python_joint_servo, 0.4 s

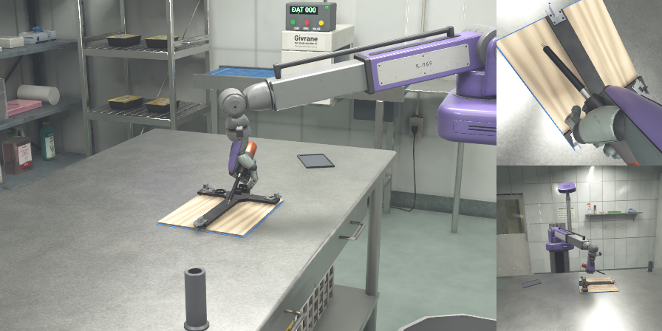R joints -33 80 233 -4 -91 17, 582 347 81, -67 -29 -68, 69 11 -72, 0, tips 36 65 101, 19 31 73, 5 29 74, -8 26 70, -20 27 70. Torso joints 684. Base. Camera -76 1996 652, 37 -88 -28, -92 -38 -1
arm.servo_j([-0.568, 1.396, 0.233, -0.074, -1.581, 0.297])
arm.gripper.move(0.000)
arm.move_thumb(0.036, 0.065, 0.101)
arm.move_index(0.019, 0.031, 0.073)
arm.move_middle(0.005, 0.029, 0.074)
arm.move_ring(-0.008, 0.026, 0.070)
arm.move_little(-0.020, 0.027, 0.070)
torso.move(0.684)
base.move(0.000, 0.000, 0.000)

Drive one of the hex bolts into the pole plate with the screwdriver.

arm.servo_j([-0.621, 1.416, 0.241, -0.281, -1.484, 0.155])
arm.move_thumb(0.034, 0.067, 0.101)
arm.move_index(0.020, 0.030, 0.070)
arm.move_middle(0.006, 0.028, 0.073)
arm.move_ring(-0.009, 0.029, 0.054)
arm.move_little(-0.017, 0.027, 0.053)
